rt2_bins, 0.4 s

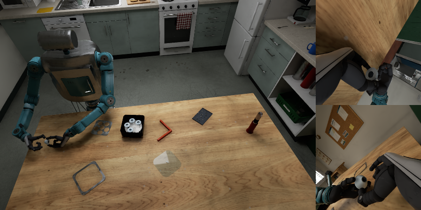R 524 -220 836, -1 100 -5, 100 1 0, 38, tips 15 11 114, 15 84 115, 6 44 74. L 525 -186 832, 0 -98 18, -38 17 91, 23, tips 15 -19 125, 15 -72 126, 6 -44 68. Base. Camera 1250 499 1902, -66 6 -75, 12 99 -3

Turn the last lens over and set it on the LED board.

0 126 118 166 108 126 131 154 128 128 128 128 128 128 128 128 128 128 128 128 128 128 128 231 128 128 128 128 128 128 128 128 128 128 128 128
